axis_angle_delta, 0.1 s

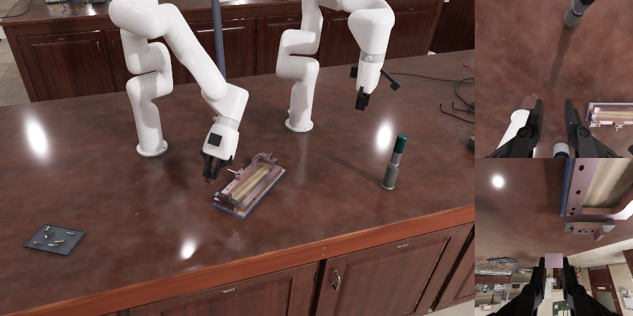R 439 -160 122, 41 -46 -79, 74 67 0, 21. L 390 394 270, 0 0 -100, 65 -76 0, 30. Camera 1365 -339 839, -78 23 -58, 28 96 0

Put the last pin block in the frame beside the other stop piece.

right position: -0.1 3.8 -1.9; rotation: -0.74 -0.67 -0.05 10.8; gripper: 0.0
left position: 0.0 0.0 0.0
